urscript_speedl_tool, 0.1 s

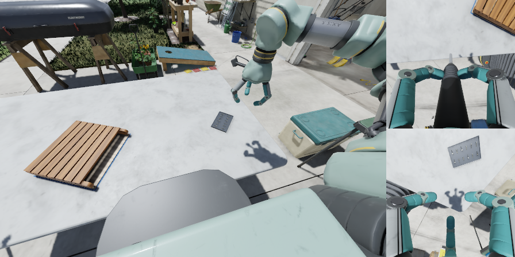R 213 320 413, 1 100 0, 97 0 25, 60, tips 0 -38 140, 33 19 140, -33 19 139. L -799 265 15, 0 100 0, 76 0 65, 28, tips 0 22 132, 18 -11 133, -19 -12 133. Base. Head -15 50. Camera 1352, 0 77 63, 100 0 0

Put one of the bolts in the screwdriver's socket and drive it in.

speedl(in_tool([0.000, 0.000, 0.000, 0.00, 0.00, 0.00]), a=5) # right
rq_move(147) # right
set_thumb([0.000, 0.000, 0.000]) # right
set_index([0.000, 0.000, 0.000]) # right
set_middle([0.000, 0.000, 0.000]) # right
speedl(in_tool([0.000, 0.000, 0.000, 0.00, 0.00, 0.00]), a=5) # left
rq_move(232) # left
set_thumb([0.000, 0.000, 0.000]) # left
set_index([0.000, 0.000, 0.000]) # left
set_middle([0.000, 0.000, 0.000]) # left
set_base([0.000, 0.000, 0.00])
set_head([0.00, 0.00])
